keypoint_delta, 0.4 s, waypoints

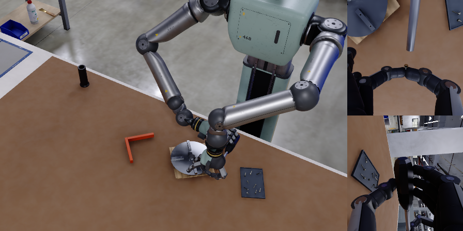R 272 1342 1118, 83 0 -56, 0 -100 0, 23, tips 0 -21 145, 23 19 146, 0 19 146, -23 19 147. L 175 1347 947, 0 100 0, 86 0 -51, 0, tips 0 8 129, 23 -85 141, 0 -6 130, -23 -85 141. Base. Camera 1477, 2 73 68, 100 -2 0

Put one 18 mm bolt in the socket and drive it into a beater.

R500500500501484500501514500t500526489i500485494m500487496r500485495 L513500515t500497499i500500500m500504498r500500500 B500500500
